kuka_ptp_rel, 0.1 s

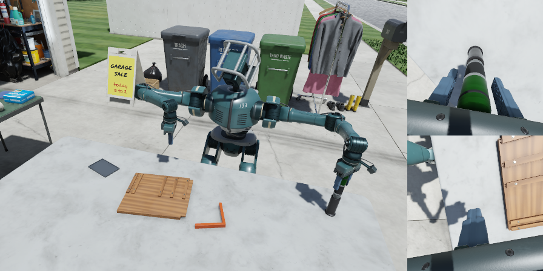R joints 118 68 -103 125 -74 95 -43, 349 -270 175, 0 0 -100, 98 17 0, 0. L joints 117 77 -108 76 -86 100 -137, 425 558 173, 0 0 -100, 71 -70 0, 56. Torso joints 279. Base. Camera 1465 190 930, -83 -21 -51, -27 96 4

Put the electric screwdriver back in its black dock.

L: PTP_REL {A1 0.26, A2 -0.23, A3 0.23, A4 -0.36, A5 -0.02, A6 0.51, A7 -0.13}
